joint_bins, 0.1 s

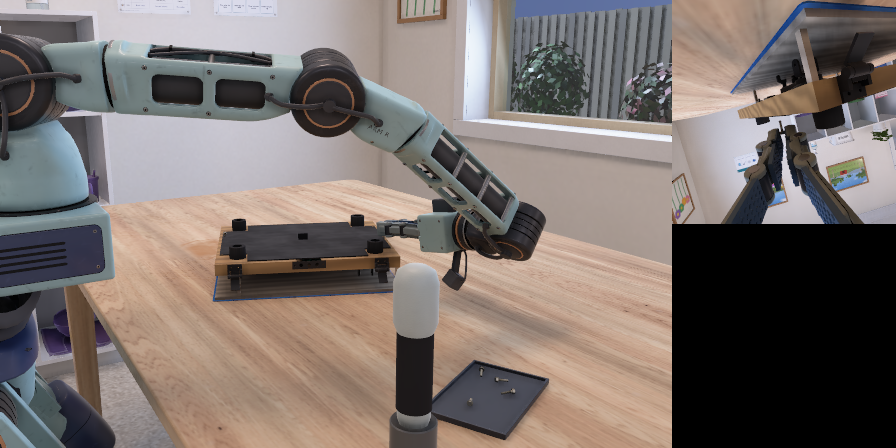R joints 24 87 16 45 51 96 47, 610 75 90, -12 98 -17, -99 -12 -1, 6. Torso joints 344. Base. Camera -43 -867 375, 48 84 -24, 87 -50 -1

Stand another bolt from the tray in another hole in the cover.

128 128 128 128 128 128 128 10 128 128 128 128
